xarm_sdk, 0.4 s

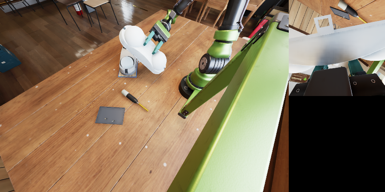R 284 89 217, -12 96 -25, -75 -25 -61, 50. Camera 21 451 527, 30 -36 -88, -77 -64 0
arm.set_servo_cartesian([284.0, 89.2, 216.8, -112.3, 49.1, -9.8])
arm.set_gripper_position(448)

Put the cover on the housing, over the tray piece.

arm.set_servo_cartesian([317.8, 34.4, 203.4, -114.8, 62.4, -30.5])
arm.set_gripper_position(559)
